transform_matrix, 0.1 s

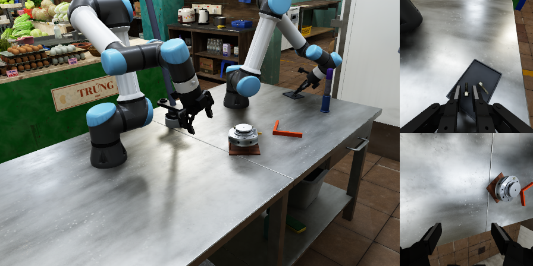R 463 -264 231, -1 34 -94, 1 94 34, 85. L 272 738 42, -65 -17 -74, -25 97 -1, 20. Camera 1184 -959 673, -65 62 -43, 70 71 -4
right matrix: -1.000 0.009 -0.009 0.463 0.005 0.940 0.342 -0.264 0.012 0.342 -0.940 0.231; gripper: 0.085
left matrix: -0.721 -0.245 -0.648 0.272 -0.177 0.969 -0.170 0.738 0.670 -0.008 -0.743 0.042; gripper: 0.020

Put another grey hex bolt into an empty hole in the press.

right matrix: -1.000 0.009 -0.009 0.463 0.005 0.940 0.341 -0.264 0.012 0.341 -0.940 0.231
left matrix: -0.722 -0.244 -0.648 0.272 -0.176 0.970 -0.169 0.738 0.670 -0.008 -0.743 0.037
